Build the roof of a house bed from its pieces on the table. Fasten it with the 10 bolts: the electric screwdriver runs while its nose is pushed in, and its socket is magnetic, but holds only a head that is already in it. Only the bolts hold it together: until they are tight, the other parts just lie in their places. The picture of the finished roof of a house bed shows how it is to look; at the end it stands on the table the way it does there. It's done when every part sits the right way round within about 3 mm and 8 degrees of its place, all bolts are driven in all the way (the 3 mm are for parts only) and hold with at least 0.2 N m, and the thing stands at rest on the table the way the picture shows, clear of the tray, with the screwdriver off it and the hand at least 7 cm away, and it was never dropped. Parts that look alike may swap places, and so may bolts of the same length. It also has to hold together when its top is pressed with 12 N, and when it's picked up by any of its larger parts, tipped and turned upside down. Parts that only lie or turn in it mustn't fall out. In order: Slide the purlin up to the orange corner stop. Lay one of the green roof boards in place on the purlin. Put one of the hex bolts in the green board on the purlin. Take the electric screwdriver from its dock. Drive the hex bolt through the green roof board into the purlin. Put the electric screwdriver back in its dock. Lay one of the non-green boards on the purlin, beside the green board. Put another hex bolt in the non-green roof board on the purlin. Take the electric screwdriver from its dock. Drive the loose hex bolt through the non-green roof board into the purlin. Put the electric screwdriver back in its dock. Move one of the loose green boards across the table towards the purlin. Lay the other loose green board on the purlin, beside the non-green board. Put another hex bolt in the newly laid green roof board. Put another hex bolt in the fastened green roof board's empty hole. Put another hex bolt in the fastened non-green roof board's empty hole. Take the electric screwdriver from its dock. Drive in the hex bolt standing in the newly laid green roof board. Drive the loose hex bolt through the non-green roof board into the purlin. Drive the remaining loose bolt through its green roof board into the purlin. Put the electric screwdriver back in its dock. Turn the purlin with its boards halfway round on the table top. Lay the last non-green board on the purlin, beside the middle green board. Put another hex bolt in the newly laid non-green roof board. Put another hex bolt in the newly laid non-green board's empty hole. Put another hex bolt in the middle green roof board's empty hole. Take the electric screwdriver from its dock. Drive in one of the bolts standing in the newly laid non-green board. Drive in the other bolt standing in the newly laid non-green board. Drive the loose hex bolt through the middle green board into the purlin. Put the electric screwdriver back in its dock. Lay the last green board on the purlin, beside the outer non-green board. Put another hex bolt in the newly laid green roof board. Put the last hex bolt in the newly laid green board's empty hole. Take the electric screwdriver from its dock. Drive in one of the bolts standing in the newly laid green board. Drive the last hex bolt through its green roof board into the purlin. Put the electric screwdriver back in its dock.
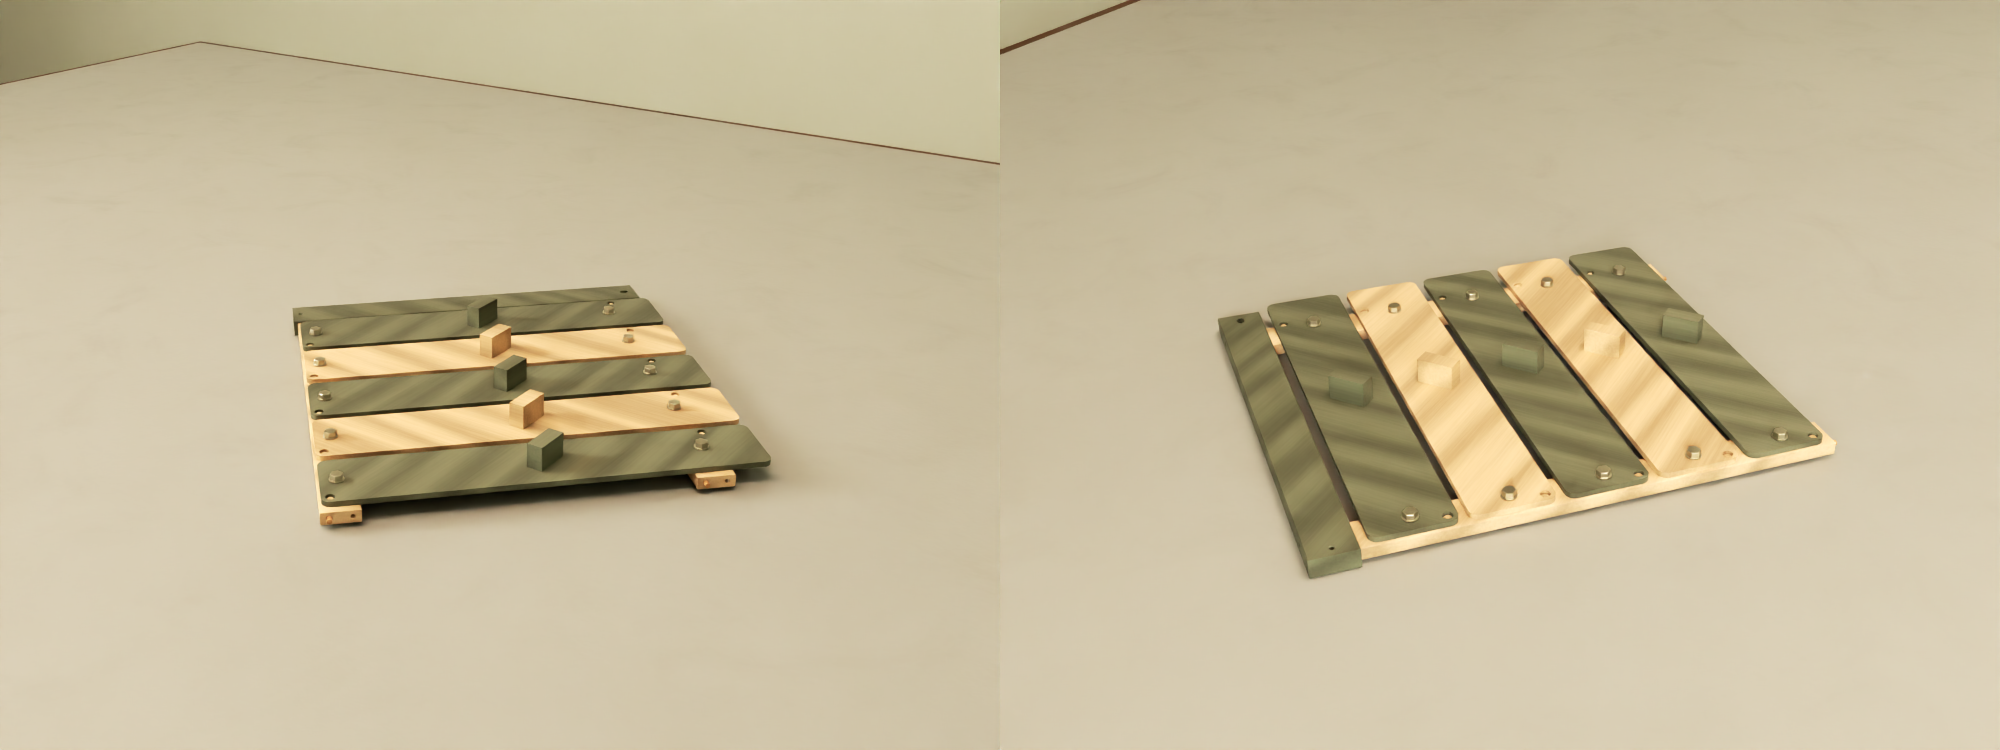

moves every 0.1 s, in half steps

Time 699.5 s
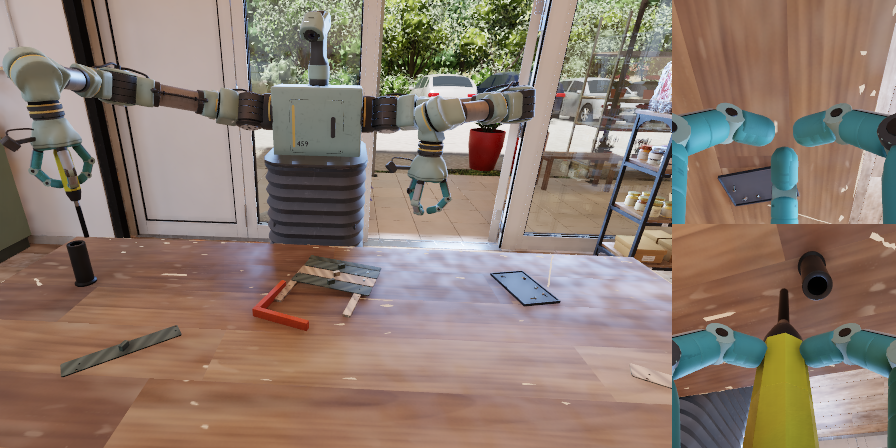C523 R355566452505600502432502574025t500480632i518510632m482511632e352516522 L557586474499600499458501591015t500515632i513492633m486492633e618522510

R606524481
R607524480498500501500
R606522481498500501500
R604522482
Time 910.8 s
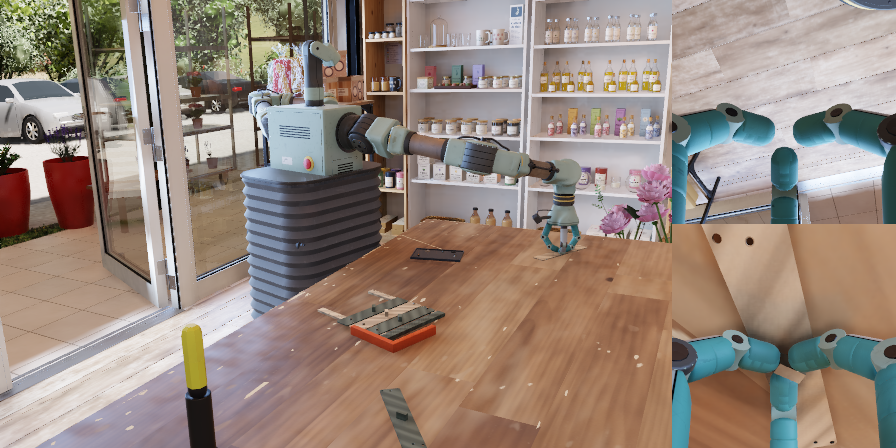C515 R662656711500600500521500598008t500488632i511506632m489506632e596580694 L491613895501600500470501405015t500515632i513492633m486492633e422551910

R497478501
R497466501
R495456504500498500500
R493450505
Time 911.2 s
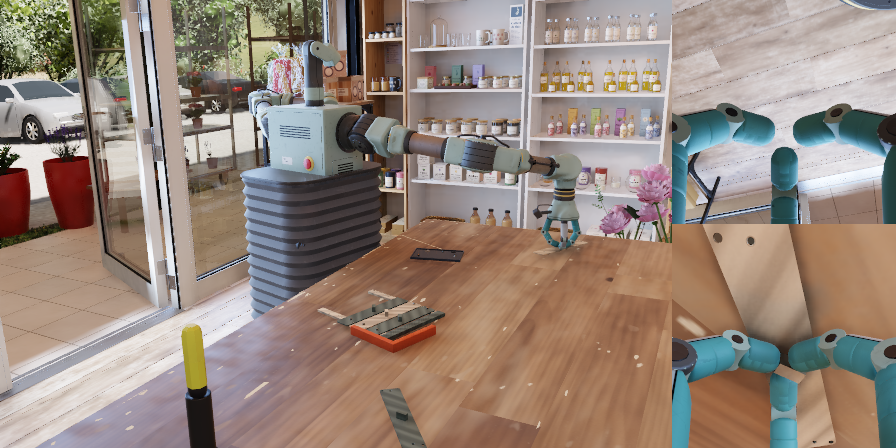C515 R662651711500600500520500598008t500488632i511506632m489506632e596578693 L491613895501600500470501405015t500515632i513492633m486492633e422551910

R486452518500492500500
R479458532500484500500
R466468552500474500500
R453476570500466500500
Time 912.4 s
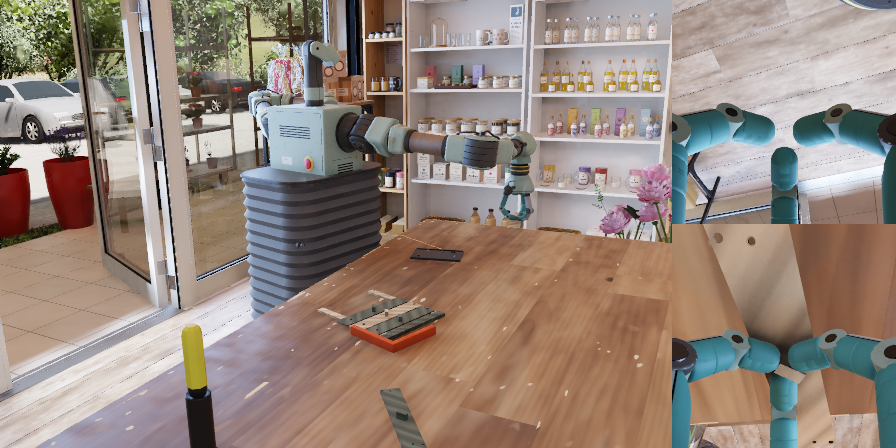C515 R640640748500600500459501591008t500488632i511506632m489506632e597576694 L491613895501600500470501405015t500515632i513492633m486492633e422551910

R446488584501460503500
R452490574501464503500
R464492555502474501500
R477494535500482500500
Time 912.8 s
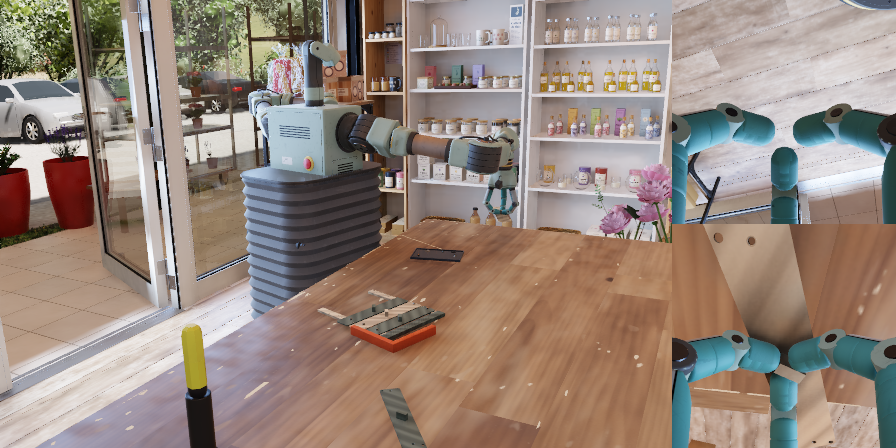C515 R630638765500600500436500577008t500488632i511506632m489506632e601581701 L491613895501600500470501405015t500515632i513492633m486492633e422551910

R486496518
R494496508500496500500
hold
hold
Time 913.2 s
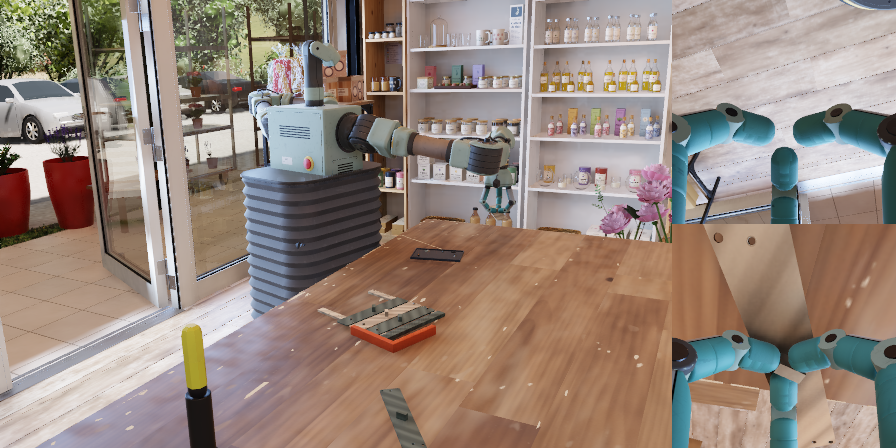C515 R629638767500600500433500574008t500488632i511506632m489506632e602581703 L491613895501600500470501405015t500515632i513492633m486492633e422551910

hold
Rm503500499
hold
hold
B498500497
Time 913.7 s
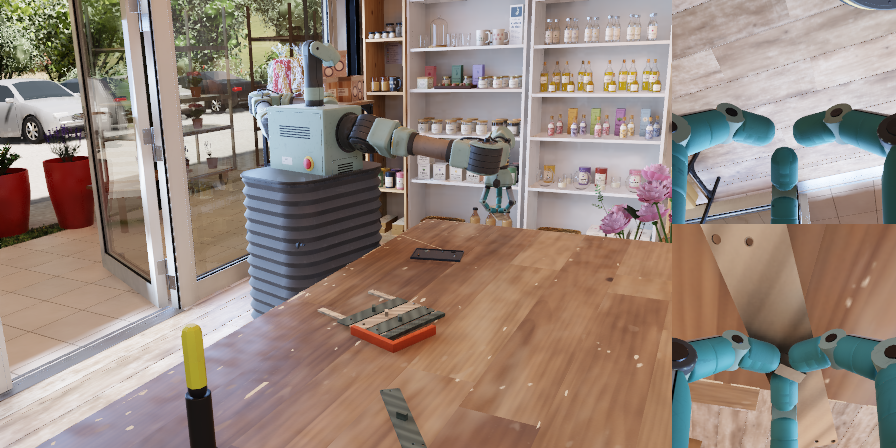C515 R629638767500600500433500574008t500488632i511506633m489506633e602581703 L491613895501600500470501405015t500515632i513492633m486492633e422551910

Ri498499499 B491498490
B482496479
B472494468
Rm502499499 B463492457
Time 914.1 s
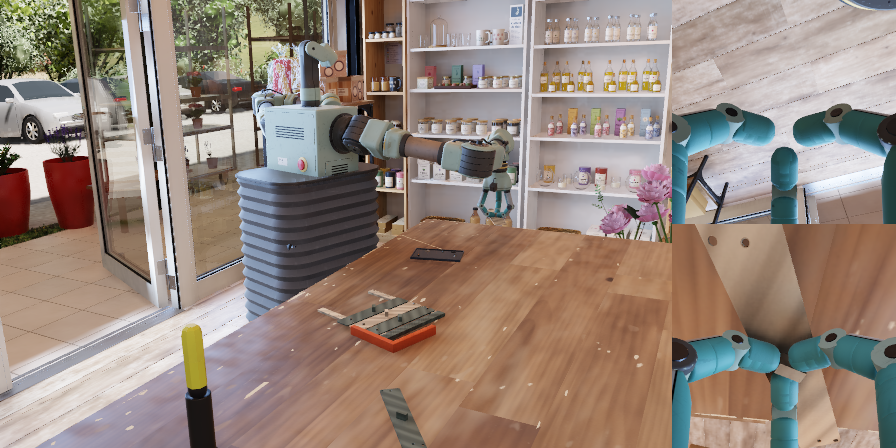C515 R622638749499600499438500579008t500488632i511506633m490506633e593581689 L494613886501600500463500407015t500515632i513492633m486492633e425551907

B454491448
B447491439
R498498499 B441490432
B437489427
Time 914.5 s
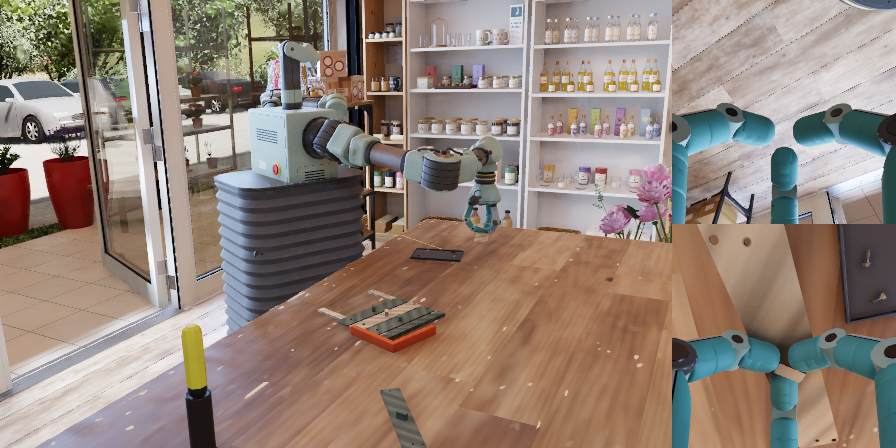C515 R600638703499600500454500589008t500488632i511506633m489506633e563581652 L500613862501600500446501416015t500515632i513492633m486492633e435551896

B434489423
B432489421
B431489421
B432489422
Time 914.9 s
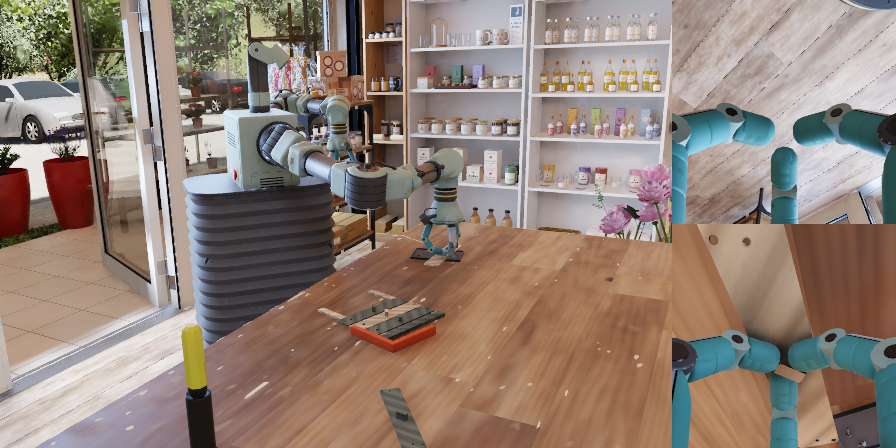C515 R561638653499600500476500597008t500488632i511506633m489506633e514581613 L500613831501600500428501431015t500515632i513492633m486492633e446551879

B435489425
B439490430
B444490436
B451491443
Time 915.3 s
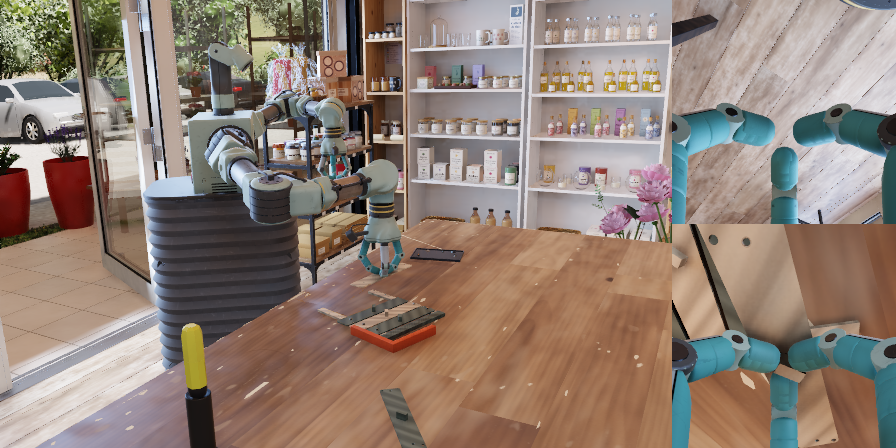C515 R518638618500600500496500600008t500488632i511506633m489506633e462581589 L495613805501600500415501447015t500515632i513492633m486492633e451552863

B459492452
B468494462
B477495473
B487497485
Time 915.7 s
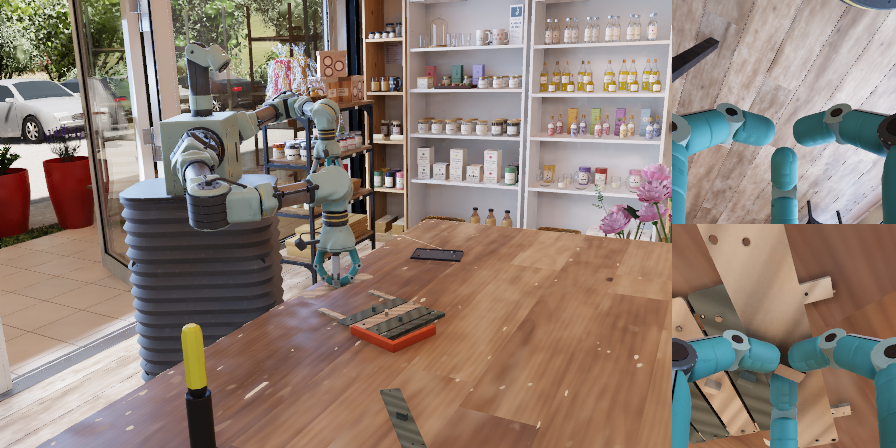C515 R495638604500600500507500600008t500488632i511506633m490506633e432582580 L490613792501600499410501456015t500515632i513492633m486492633e453552853

hold
hold
hold
hold
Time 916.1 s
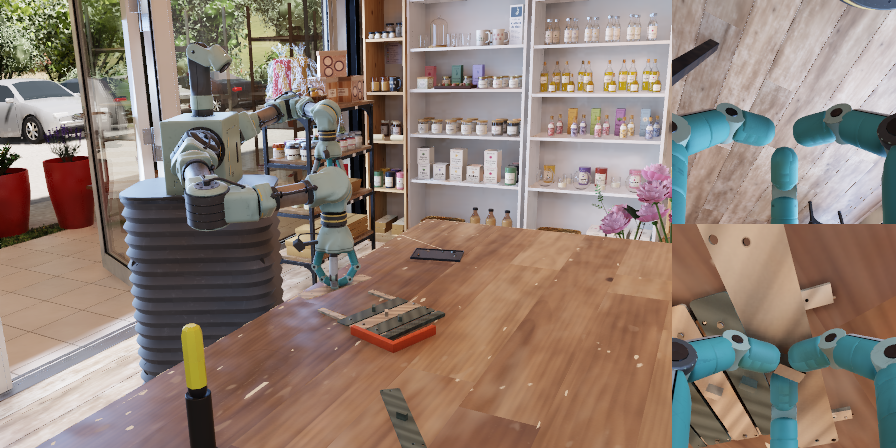C515 R495638604499600500507500600008t500488632i511506633m489506633e429582579 L491613792501600499410500456015t500515632i513492633m486492633e454551852

hold
hold
hold
Ri497500499
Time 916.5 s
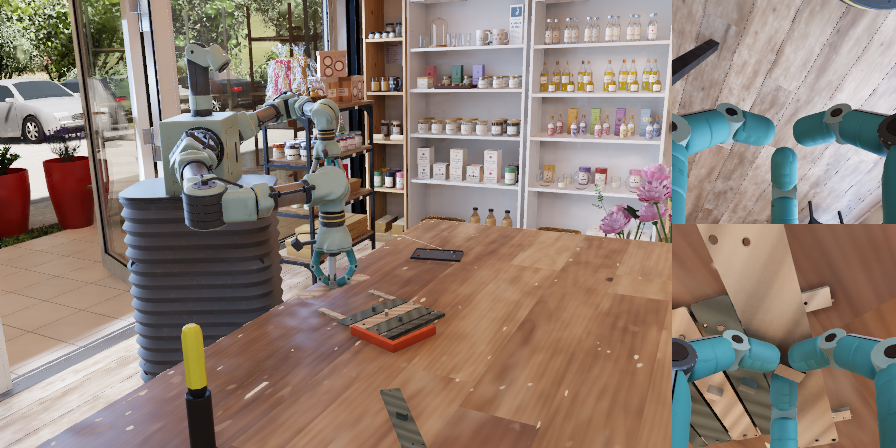C515 R494638604500600500507500600008t500488632i511506633m489506633e429581579 L490613792501600499410501456015t500515632i513492633m486492633e453551852

hold
hold
hold
hold
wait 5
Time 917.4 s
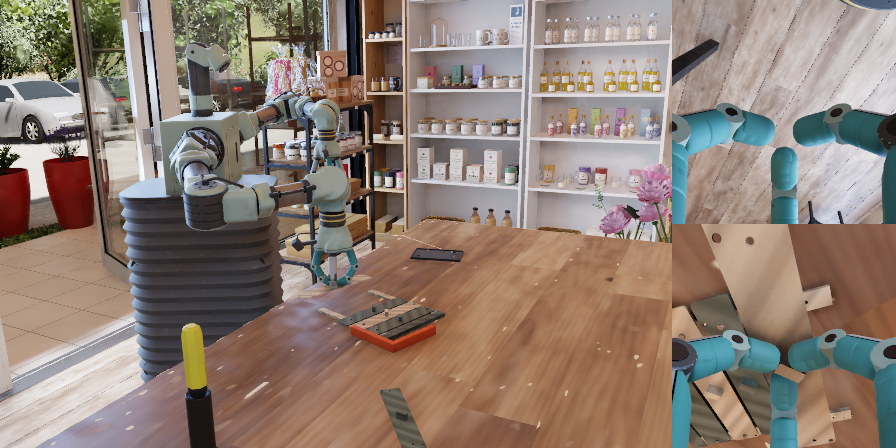C515 R494638604499600500507500600008t500488632i511506633m489506633e429581579 L490613792501600499410501456015t500515632i513492633m486492633e453551852

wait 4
Ri498500498
hold
hold
hold
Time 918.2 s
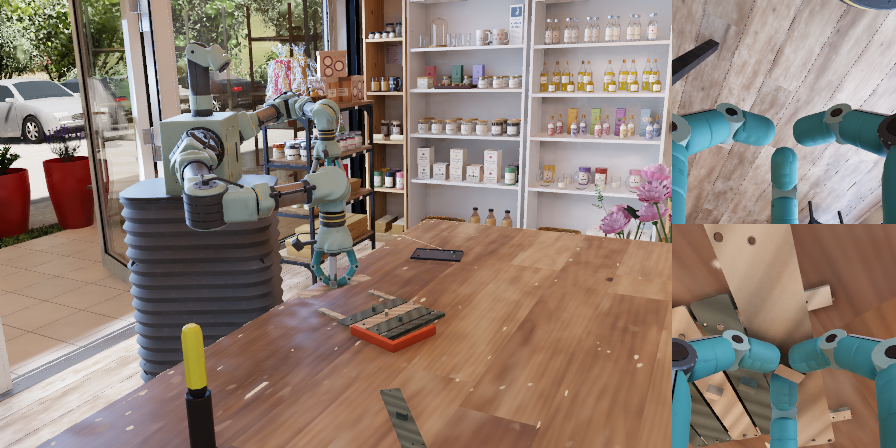C515 R494638604499600500507500600008t500488632i511506632m489506633e429581579 L490613792501600499410501456015t500515632i513492633m486492633e453551852

hold
hold
hold
hold
hold
hold
hold
hold
hold
hold
Ri498499499m503499498
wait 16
Ri498500499
hold
hold
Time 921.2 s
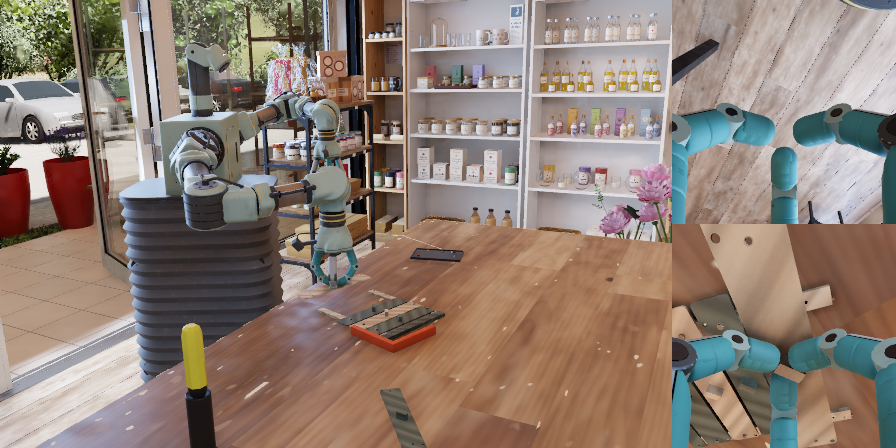C515 R494638604499600500507500600008t500488632i511506632m490506632e429581579 L490613792501600499410501456015t500515632i513492633m486492633e453551852

R503500504
R508504506
R520512513
R532520517
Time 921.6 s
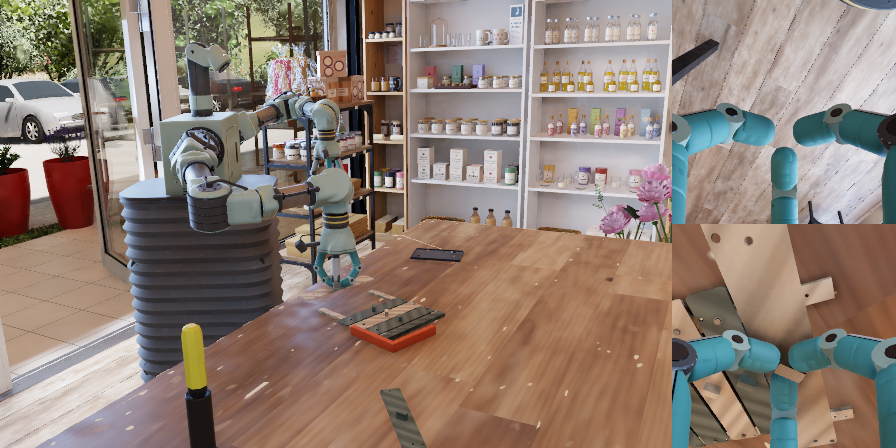C515 R497640606499600500507500600008t500488632i511506632m490506632e431583580 L490613792501600499410501456015t500515632i513492633m486492633e453551852

R545528522501498498500
R552532526
R550534525501498498500
R541534522
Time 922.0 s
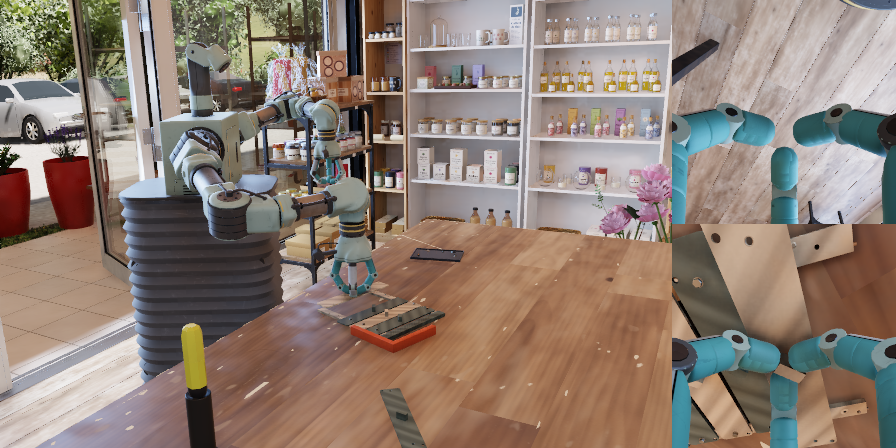C515 R506646610500600501506499600008t500488632i511506632m490506632e440588584 L490613792501600499410501456015t500515632i513492633m486492633e453551852

R526530514
R514524508
R504514502m503500499
R499506502
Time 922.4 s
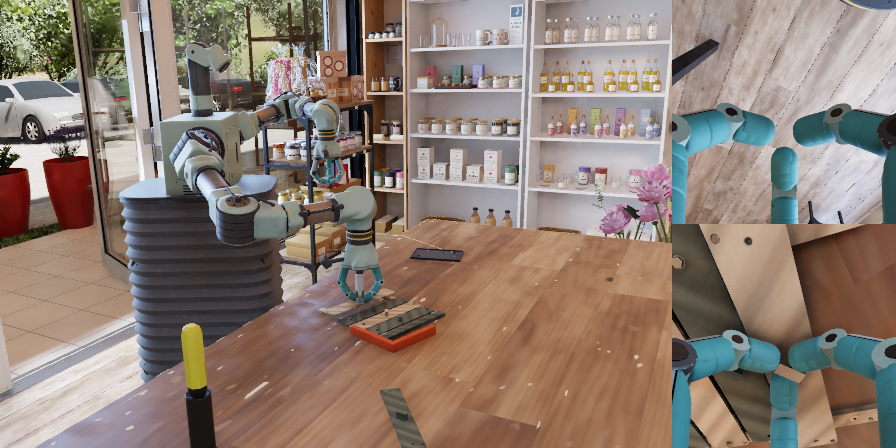C515 R509651611500600501506499600008t500488632i511506632m490506633e443592587 L490613792501600499410501456015t500515632i513492633m486492633e453551852

hold
hold
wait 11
Rm502499498
hold
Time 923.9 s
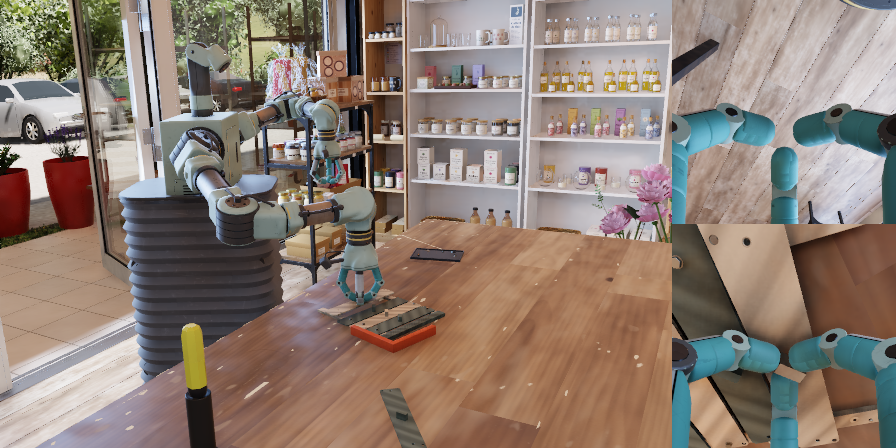C515 R509651611500600501506499600008t500488632i511506632m490506632e443592587 L490613792501600499410501456015t500515632i513492633m486492633e453551852

hold
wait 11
Rm502499499
hold
hold
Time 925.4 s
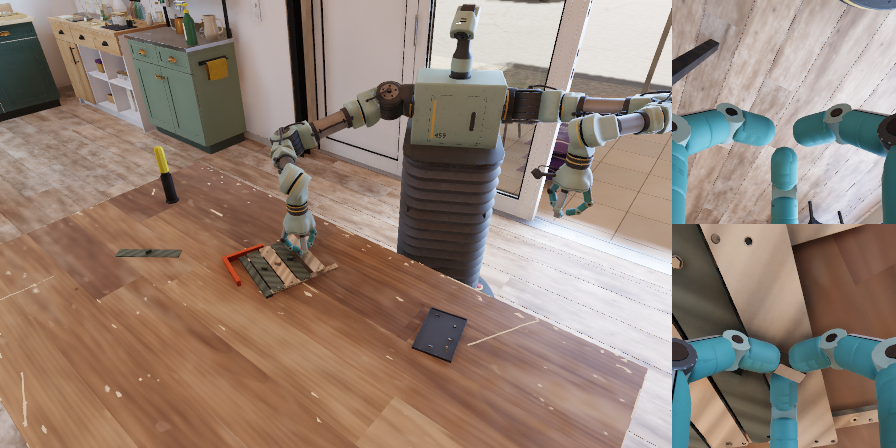C534 R470706518501600500597499477008t500488632i511506632m490506632e458647587 L652668506499600499472501596015t500515632i513492633m486492633e718606532

hold
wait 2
R500500500
R498502499498502499500
R497504501
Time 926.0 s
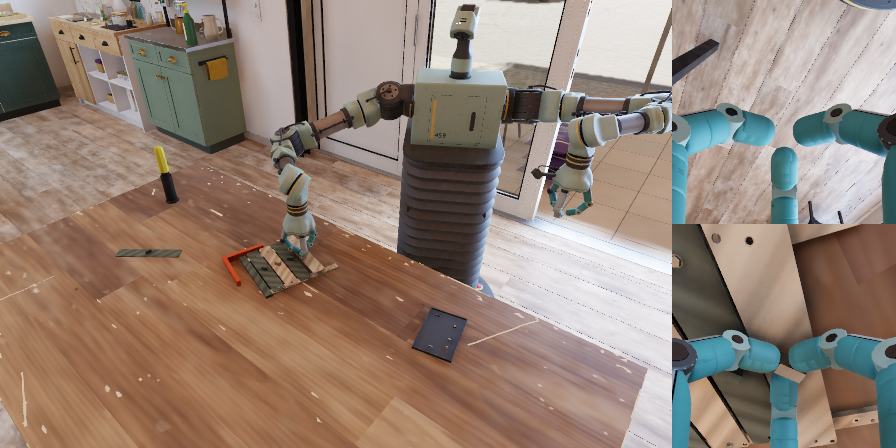C534 R470707518501600499597499477008t500488632i511506632m490506632e458647587 L652668506499600499472501596015t500515632i513492633m486492633e718606532

R499504504500504500500
R499504502500504500500
hold
R500502500
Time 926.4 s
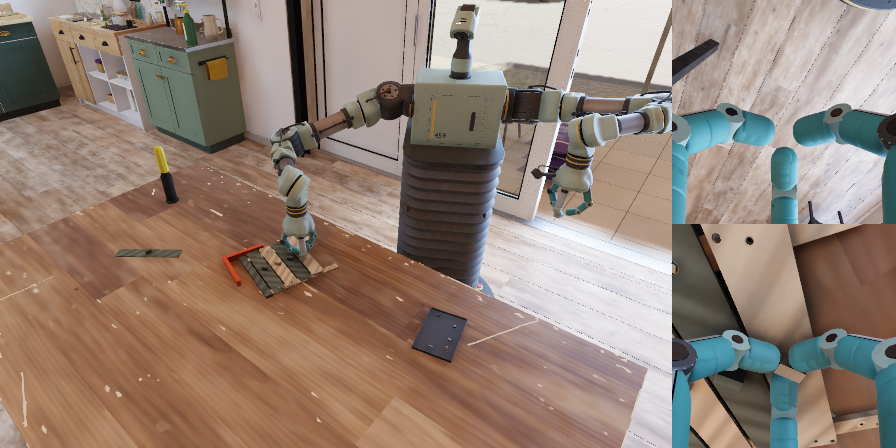C534 R470708518501600499597499475008t500488632i511506632m490506632e458648588 L652668506499600499472501596015t500515632i513492633m486492633e718606532

R501502503
R501502503
R501500503
R499500502
R499502502
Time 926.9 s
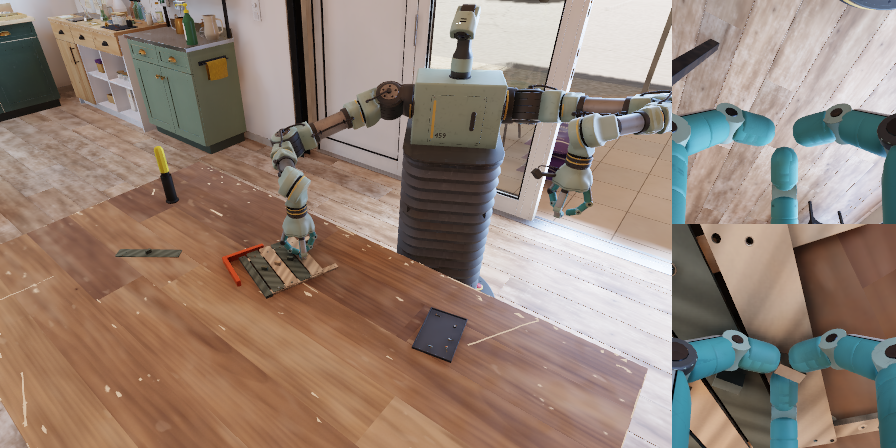C534 R470709518501600499597499475008t500488632i511506632m490506632e458648588 L652668506499600499472501596015t500515632i513492633m486492633e718606532

hold
hold
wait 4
Ri498500500
Rm502500499
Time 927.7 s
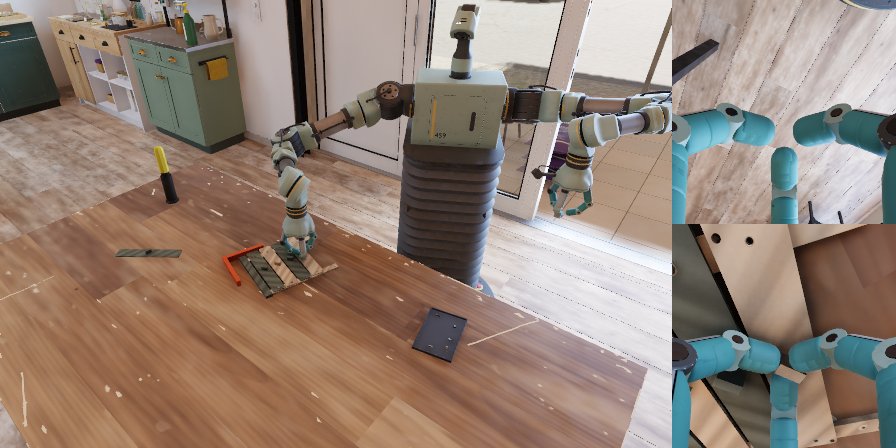C534 R470709518501600499597499475008t500488632i511506632m490506632e458648588 L652668506499600499472501596015t500515632i513492633m486492633e717606532

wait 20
Ri497500499
hold
hold
hold
hold
hold
hold
hold
hold
hold
hold
Ri497499499
hold
hold
hold
hold
hold
hold
hold
hold
R499502502
hold
R498502499
hold
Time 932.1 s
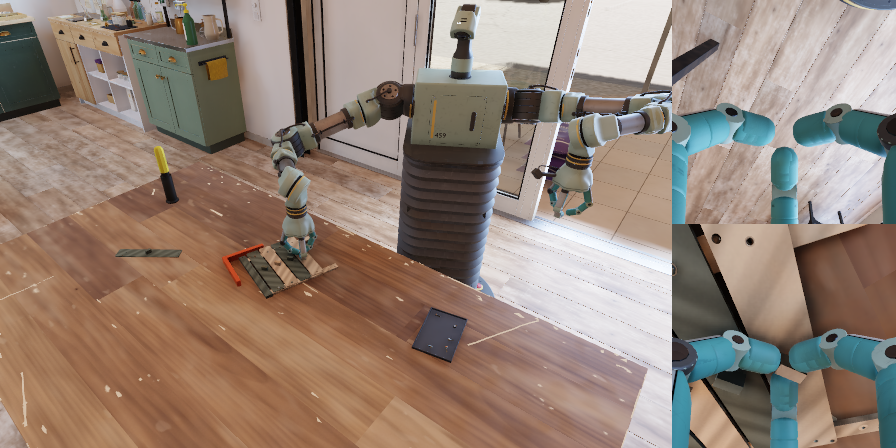C534 R470709518501600499597499475008t500488632i511506632m490506632e458648588 L652668506499600499472501596015t500515632i513492633m486492633e717606532

R498502499
hold
hold
hold
hold
hold
R501500503
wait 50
R499498502
R499496502
R501494503
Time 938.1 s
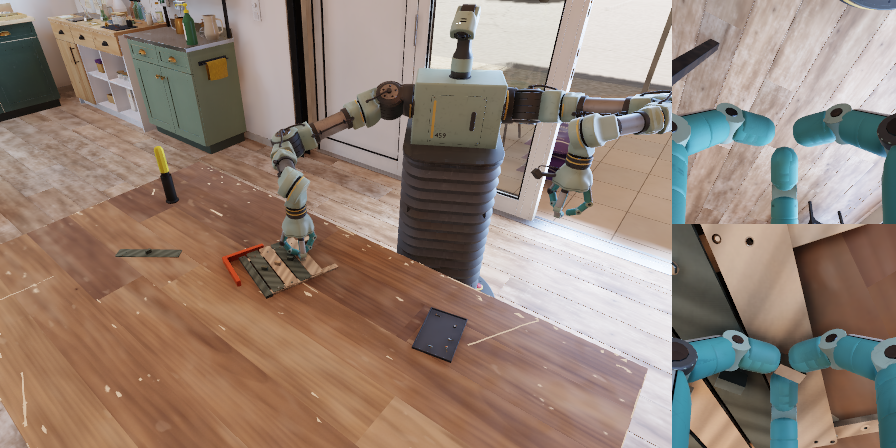C534 R470709517501600499597499475008t500488632i511506632m489506632e458648587 L652668506499600499472501596015t500515632i513492633m486492633e717606532

Ri497499498
R503494503500498500500
hold
R503496503500496500500
